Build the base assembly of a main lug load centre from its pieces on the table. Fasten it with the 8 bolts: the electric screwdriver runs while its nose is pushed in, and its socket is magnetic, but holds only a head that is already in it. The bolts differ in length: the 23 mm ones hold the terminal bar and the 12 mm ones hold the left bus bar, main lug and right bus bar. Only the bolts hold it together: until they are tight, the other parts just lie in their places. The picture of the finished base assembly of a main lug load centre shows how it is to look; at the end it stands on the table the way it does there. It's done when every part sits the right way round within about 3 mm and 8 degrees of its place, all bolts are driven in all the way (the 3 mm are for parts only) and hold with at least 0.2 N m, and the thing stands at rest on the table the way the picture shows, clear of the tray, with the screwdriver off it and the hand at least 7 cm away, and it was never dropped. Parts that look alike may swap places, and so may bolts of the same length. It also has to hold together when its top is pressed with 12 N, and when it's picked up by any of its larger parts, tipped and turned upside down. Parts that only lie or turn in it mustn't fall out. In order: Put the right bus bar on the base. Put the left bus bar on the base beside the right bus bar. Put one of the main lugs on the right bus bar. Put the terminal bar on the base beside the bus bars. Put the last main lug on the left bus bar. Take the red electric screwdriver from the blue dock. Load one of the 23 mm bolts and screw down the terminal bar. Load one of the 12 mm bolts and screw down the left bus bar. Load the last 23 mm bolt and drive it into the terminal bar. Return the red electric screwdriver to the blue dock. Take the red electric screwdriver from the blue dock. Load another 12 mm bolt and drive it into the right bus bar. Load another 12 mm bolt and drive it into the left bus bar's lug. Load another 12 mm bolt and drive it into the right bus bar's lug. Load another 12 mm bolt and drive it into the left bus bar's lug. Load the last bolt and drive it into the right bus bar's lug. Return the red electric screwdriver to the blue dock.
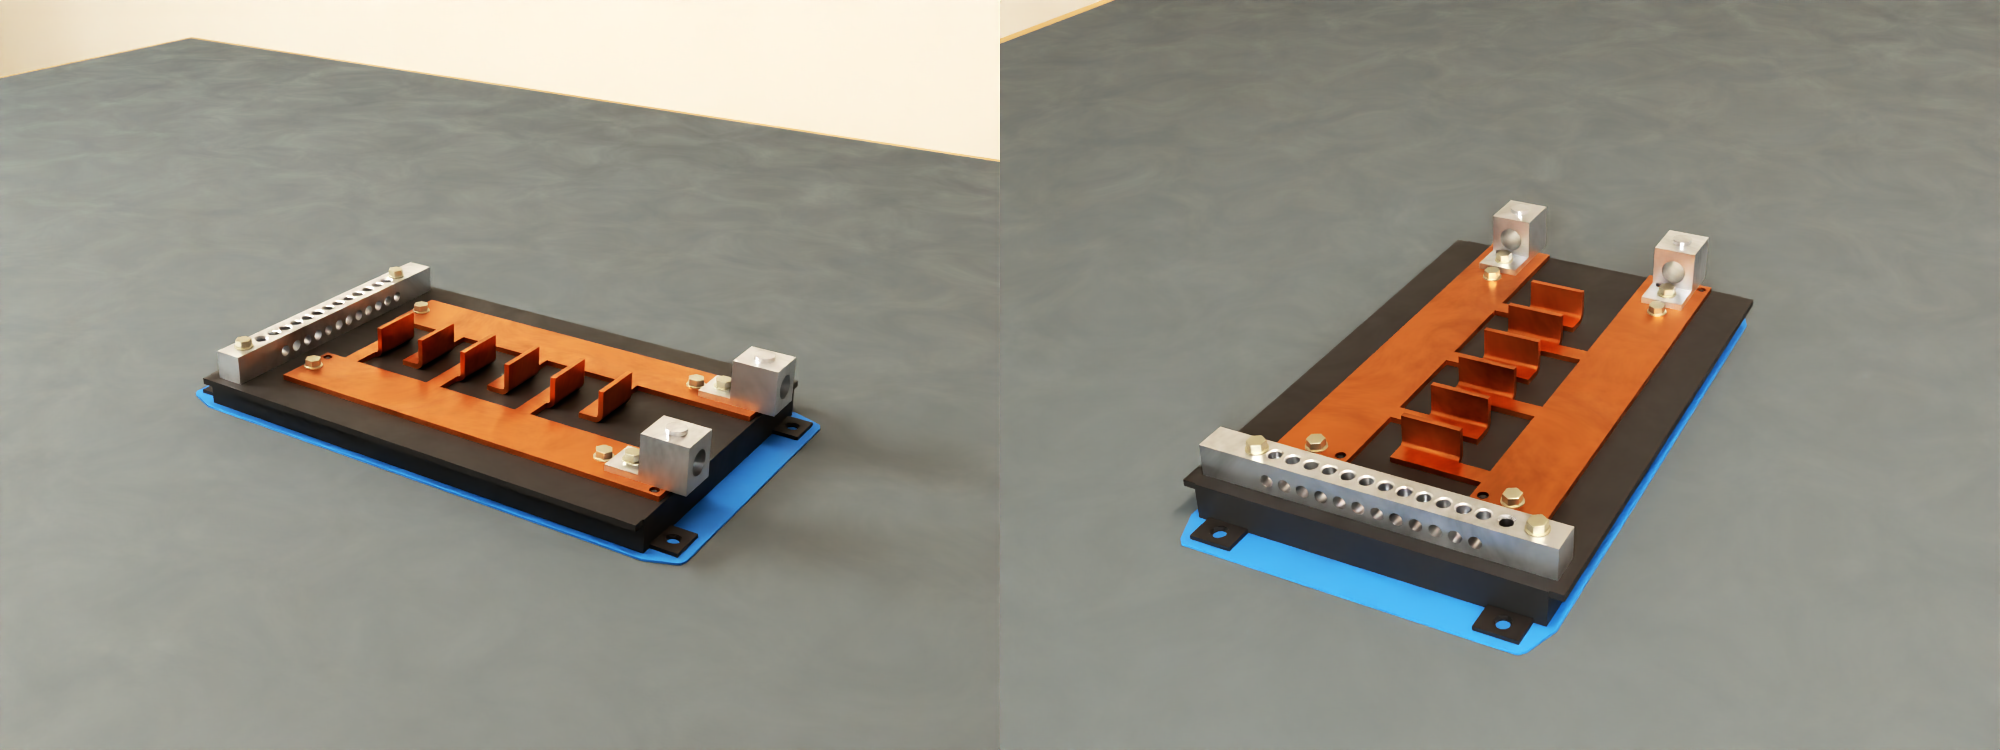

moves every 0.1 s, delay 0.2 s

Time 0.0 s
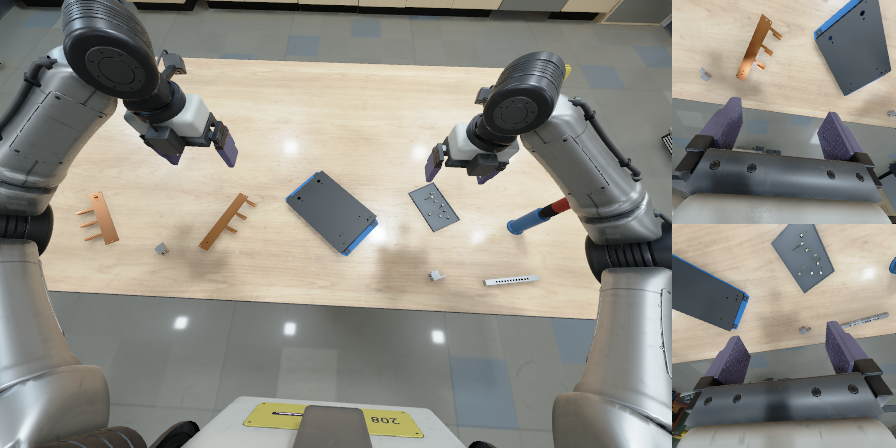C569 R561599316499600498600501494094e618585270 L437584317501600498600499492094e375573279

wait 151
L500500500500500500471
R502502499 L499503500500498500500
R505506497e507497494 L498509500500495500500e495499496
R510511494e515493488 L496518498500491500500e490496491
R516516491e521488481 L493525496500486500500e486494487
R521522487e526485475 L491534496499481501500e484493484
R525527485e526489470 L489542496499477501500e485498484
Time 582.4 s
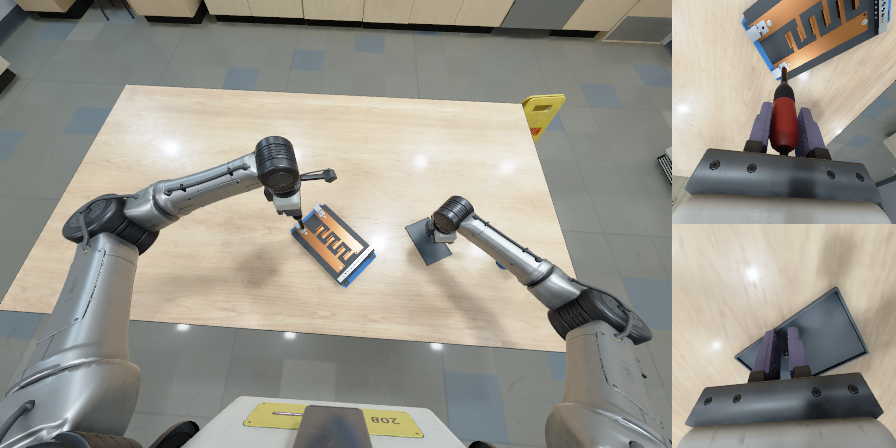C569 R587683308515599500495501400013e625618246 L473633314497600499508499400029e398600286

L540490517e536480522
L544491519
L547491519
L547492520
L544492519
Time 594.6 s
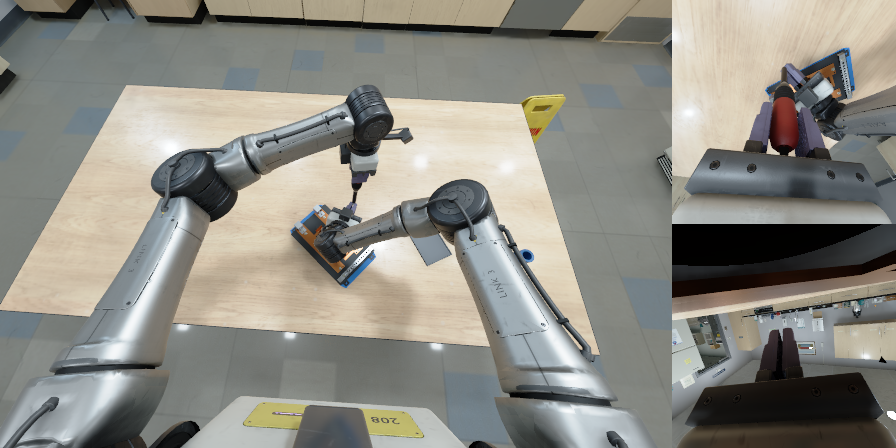C569 R514670332539538584409501541003e560597292 L515623333497600499508500400029e440588301

L500500500500484500500
R502499500 L500501500500484500500
R502500501 L499501500500484500500
R500499501 L499501500500483500500e500500500
L500500500500483501500
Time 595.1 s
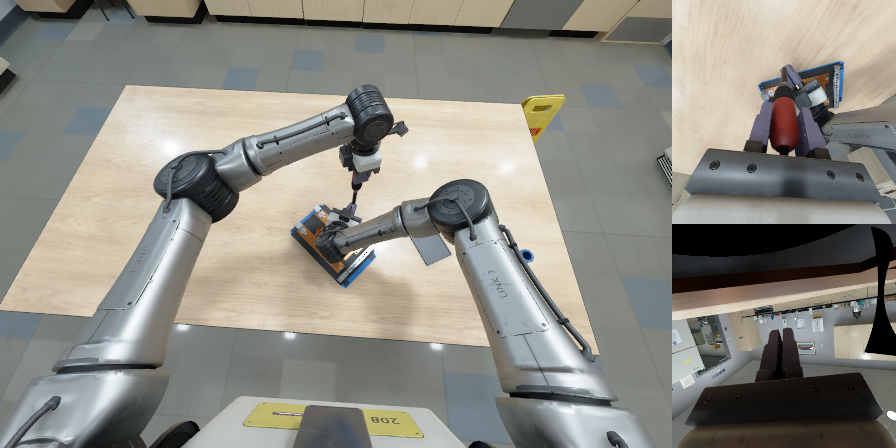C569 R514670332538539584409501541003e560597292 L514623332497600498532499405029e440589301

L500500501500484501500
L500501500500484501500
L500501500500484501500
L500501500500484501500
L500501500500484500500
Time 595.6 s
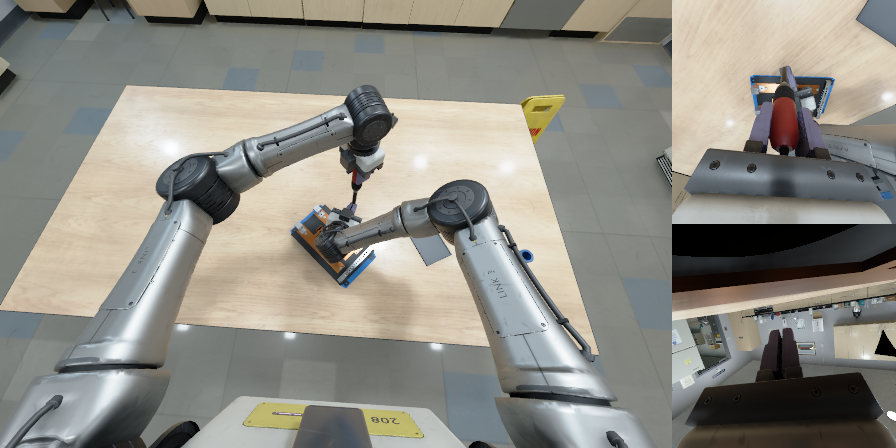C569 R513667331539539584409501542002e560594291 L514620331498600497557499418029e440587299

L500501500500484500500
L500501500500484500500
L500501500500483501500
L500500500500483501500e500498501
L500500500500484500500e498492503
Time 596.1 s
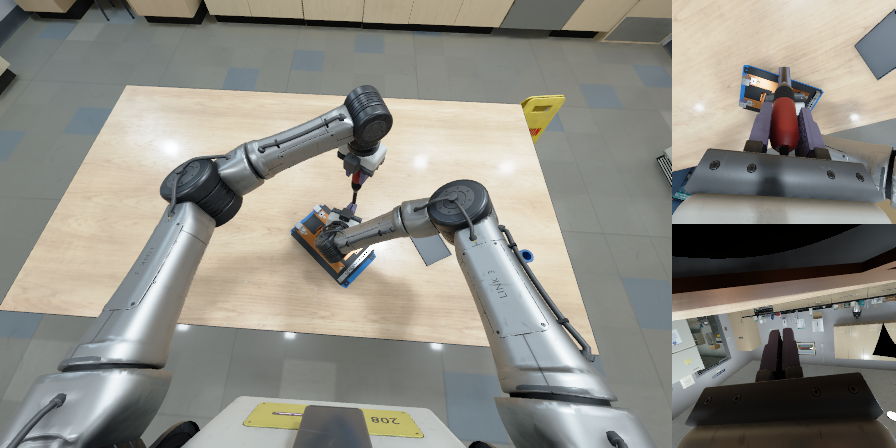C569 R513667331539539584409501542003e560594291 L514620330499600497580499441029e441589299

L500500500500484500500e497491503
L500500500500487501500
hold
R500498500 L500500500500498500500
hold
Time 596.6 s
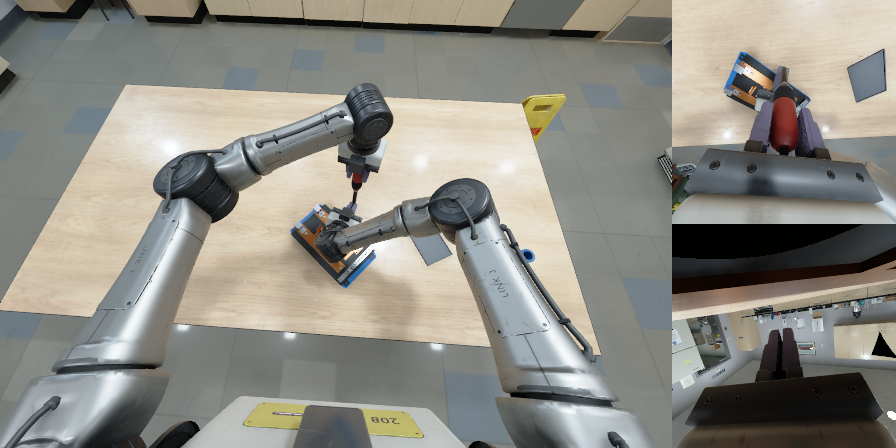C569 R514669332539539584409501541003e560596293 L514622331500600496594499465029e440588301

hold
R500499500
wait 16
R500500500
L500501500500503500500
L500501500500507500500
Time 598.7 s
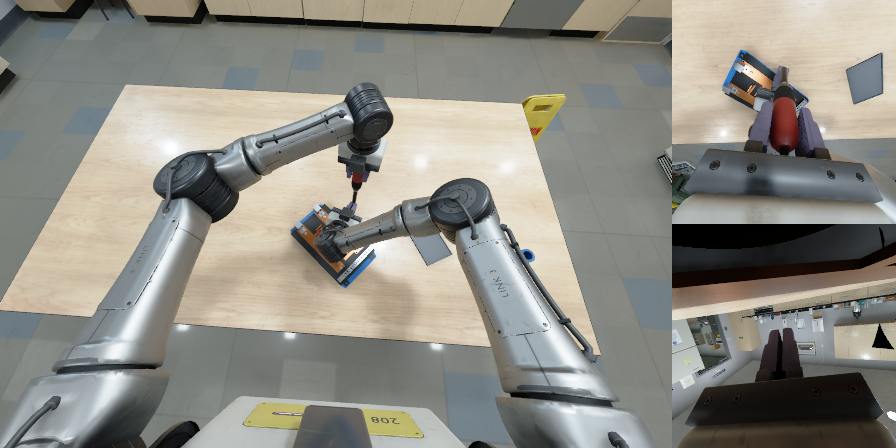C569 R514669332539539584409501541003e560596293 L514622331500600496595499468029e440589301

L500500500500512500500
L500500500500515500500
L500500500500516500500
L500501500500516500500
L500501501500516500500
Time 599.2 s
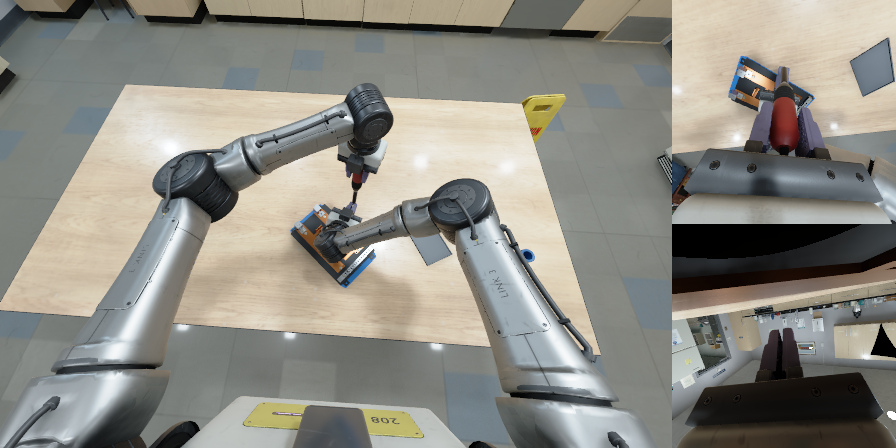C569 R514669332539538584409501542003e560596293 L514622332499600497589499454029e440588301

L500500501500517500500
L500500500500517500500
L500500500500516500500
L500500500500516500500
L500500500500516500500
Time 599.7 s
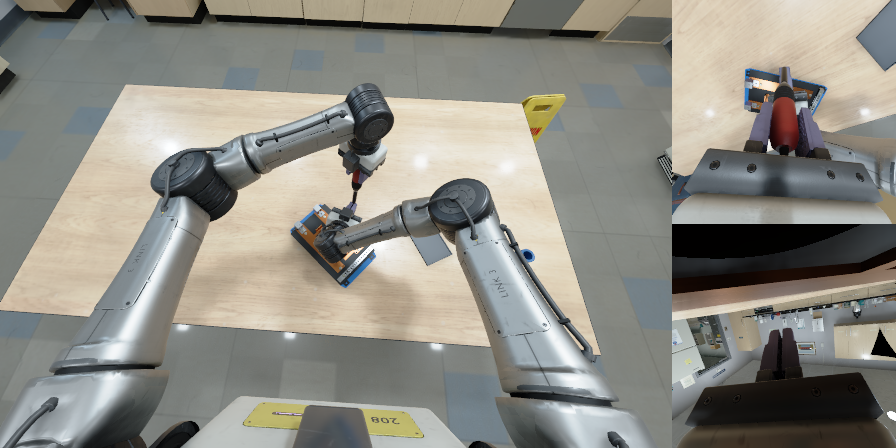C569 R514669332539539584409501541002e560596293 L514622332498600497570499429029e440587301

L500500500500516500500
L500500500500516500500e499495501
L500500500500516500500
L500500500500516500500
L500500500500517500500
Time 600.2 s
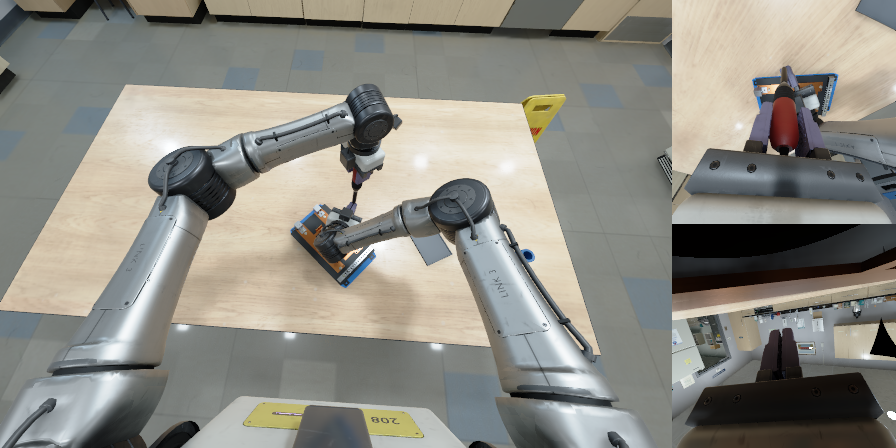C569 R514669332539538584409501541002e560596293 L514622332497600498546500411029e440586302

L500500500500517500500
L500500501499516500500
L500500501499515500500
R500499500 L500500500500511500500
R500498500
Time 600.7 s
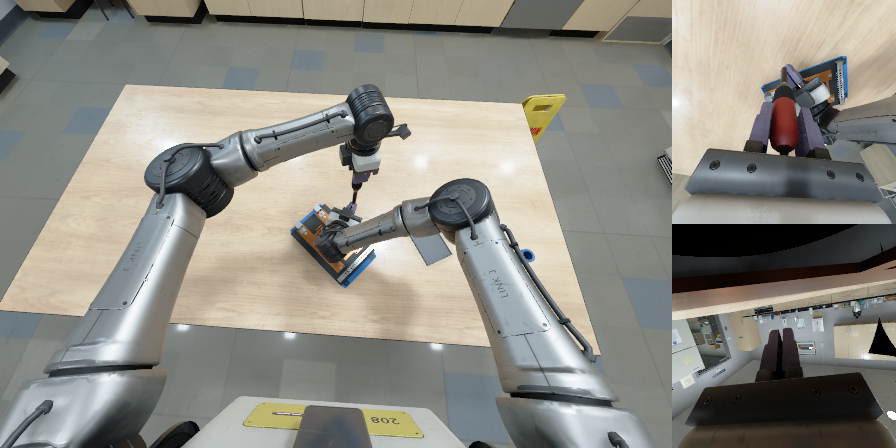C569 R514669332539538584409501541003e560596293 L515622332497600499520500402029e440585302

hold
hold
hold
hold
hold
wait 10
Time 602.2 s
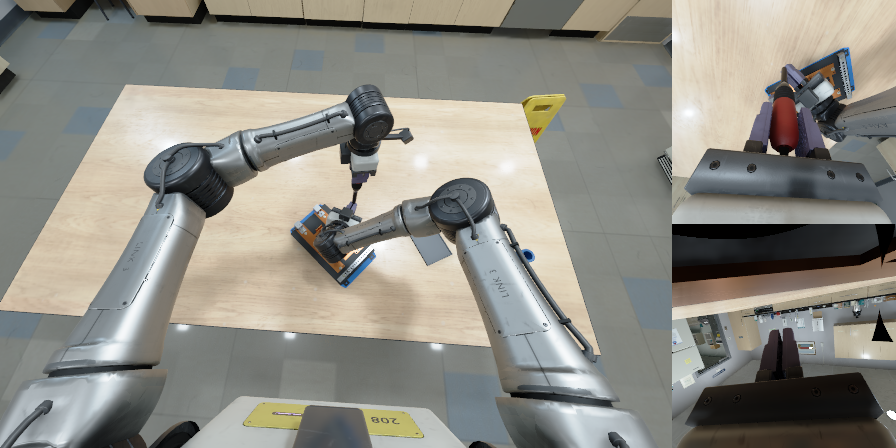C569 R514669332539538584409501541003e560596293 L515622332497600499508499400029e440584302

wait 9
R500500501500500500514
R500500501500500500510
hold
R500500500
hold
hold
hold
hold
hold
hold
hold
R499500498
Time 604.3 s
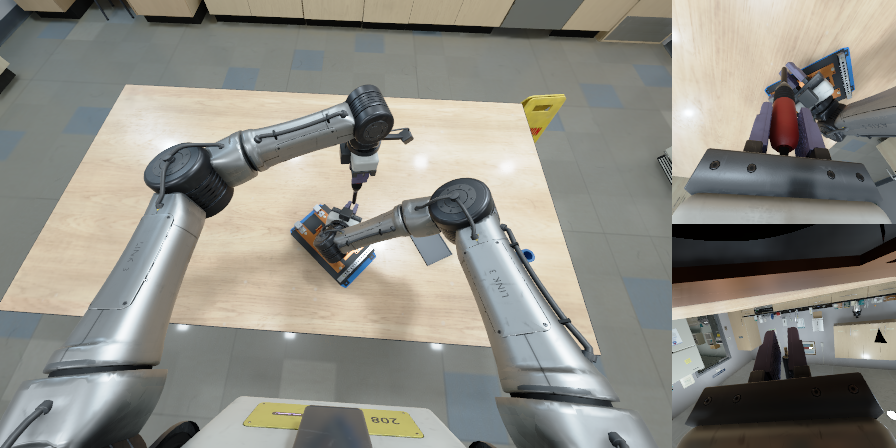C569 R514669332539538584409501541013e560596293 L515622332497600499508499400029e440585302

R498500496
R499499493499500501500
R502498491498501503500
R511496490496502505500
R520494490493502508500
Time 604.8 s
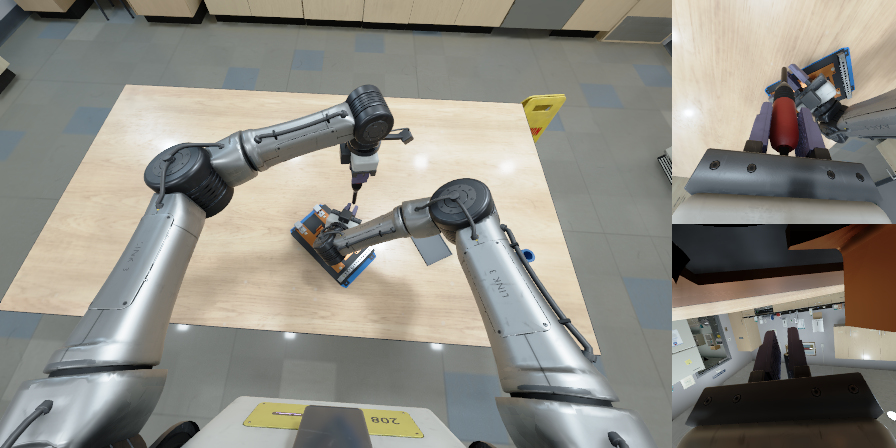C569 R513669330538540583409500541013e560596293 L515622332497600499508499400029e440585302

R532492494489504512500 L496500500
R541489497487505514500 L490500500
R546488499486506515500 L480501499
R547490498485507516500e562477484 L471502497
R547490498484508515500 L463505495
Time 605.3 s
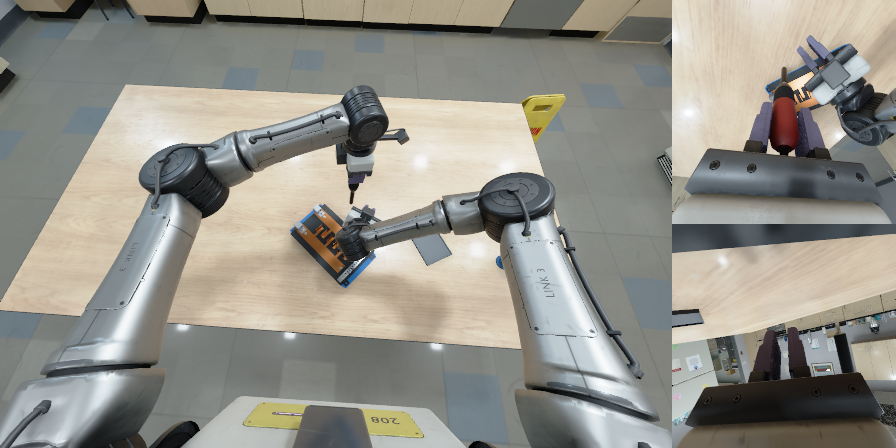C569 R528664326534560572413491548013e579591292 L512623332497600499508500400029e437585302

R548489498484508514500 L459507495
R549489497484509514500 L462510496
R549488497484510514500 L470513497e471504492
R549488497483510513500 L480515498
R549487497483510512500 L488513499
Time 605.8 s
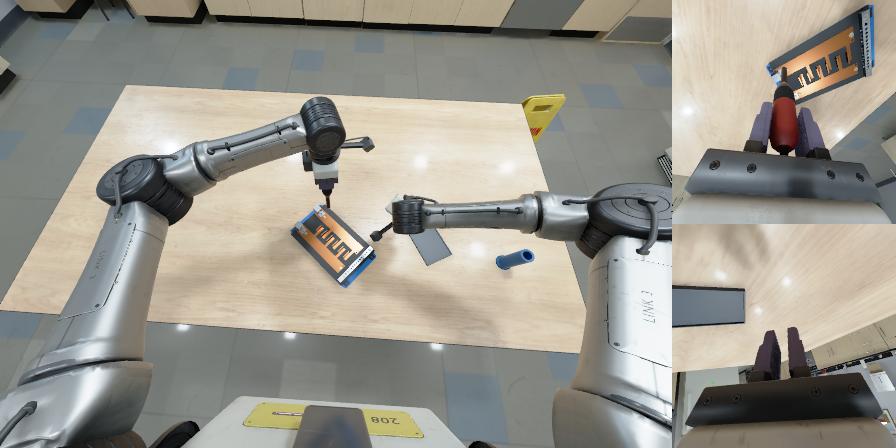C569 R554659324523586546425485565013e611580280 L493627330497600499508500400029e419588298

R549487498483510511500 L495510500
R548486499483510510500e524486475 L498508500
R542488499485509509500 L499505500
R534489499487508507500
R524493499489506505500
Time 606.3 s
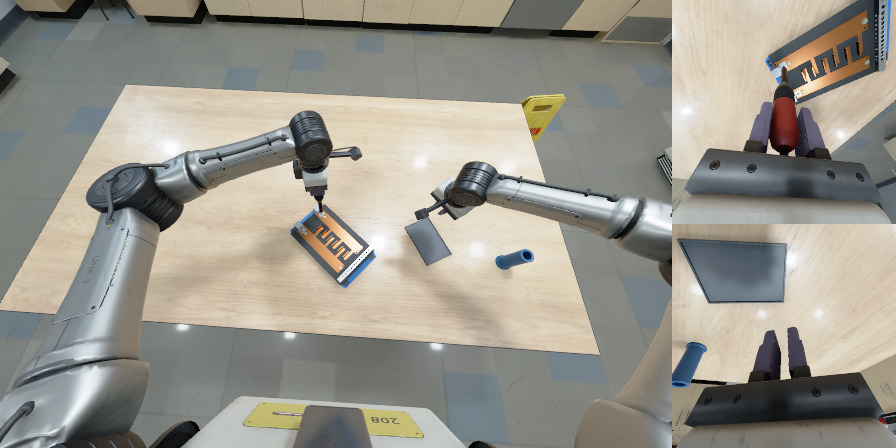C569 R579652323509599515441493581013e629571264 L488633329497600499508499400029e413591296

R516495500493504503500 L500499500
R508497500496502501500
R503499500
R500500500500500500500
hold
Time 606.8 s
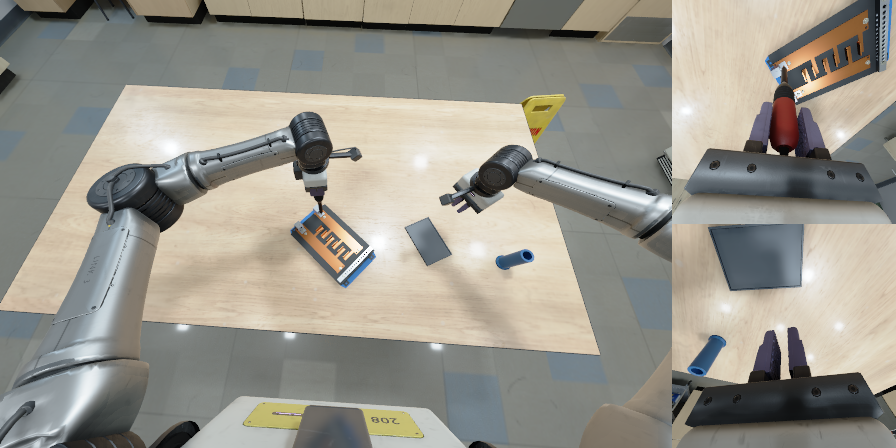C569 R589649323502600500448501585013e633570259 L488634329497600499508499400029e413591296

hold
hold
hold
hold
hold
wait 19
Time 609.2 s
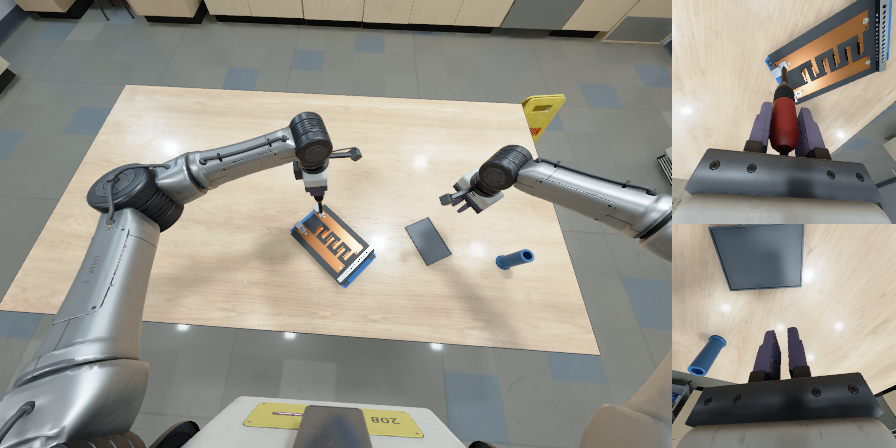C569 R589649323502600500448501585013e633570259 L488634329497600499508499400029e413591296

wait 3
L500500500
L500501500
L500503500
L500504501
L499504501
L499503501
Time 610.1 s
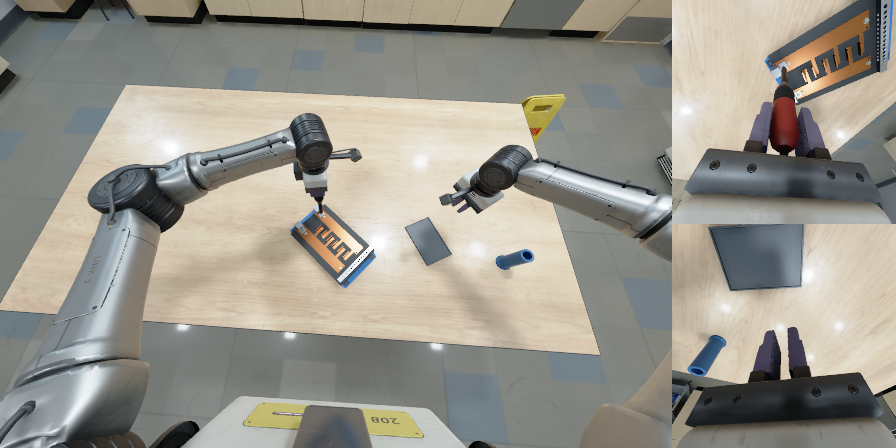C569 R589649323502600500448501585013e633570259 L488635329497600499508499400029e414591296

L499503501
L500502501
hold
hold
hold
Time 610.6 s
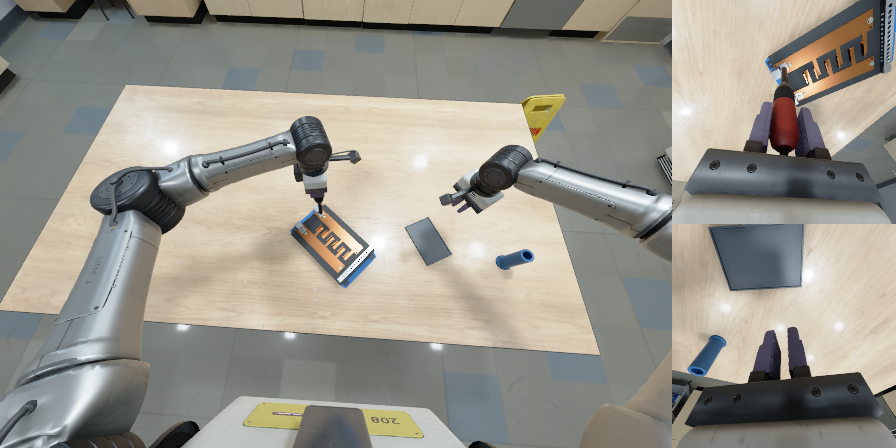C569 R589649322502600500448501585013e633570259 L488637330497600499508499400029e413592296

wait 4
L500501500
L500504500
L500507500
L500507500
L500508500
L500507499
hold
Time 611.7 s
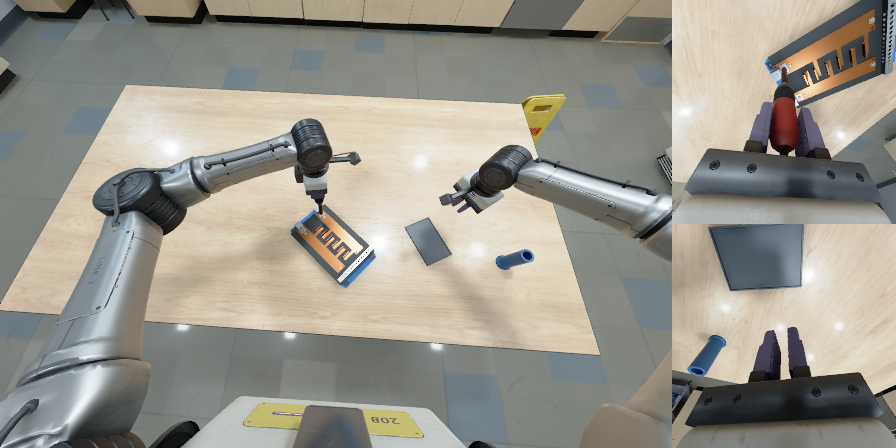C569 R589649323502600500448501585013e633570259 L488638330497600499508499400029e414593295

hold
L499505499
L499506499
hold
L499505498
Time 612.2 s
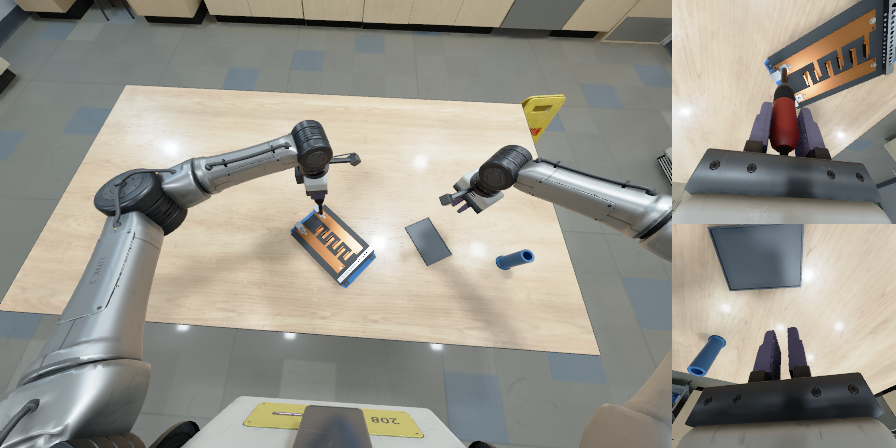C569 R589649323502600500448501585013e633570259 L488639330497600499508499400029e414594295

hold
L499506499
hold
hold
L500506498
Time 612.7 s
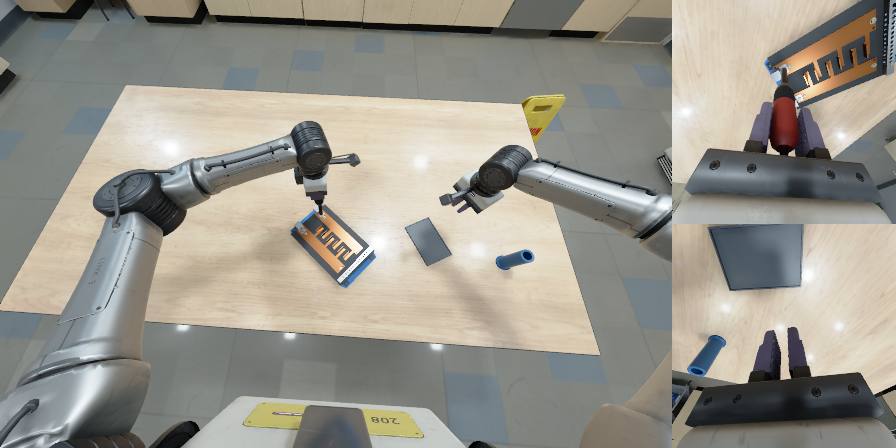C569 R589649323502600500448501585013e633570259 L487639329497600499508499400029e413594295

hold
hold
L499506499
hold
L499506499
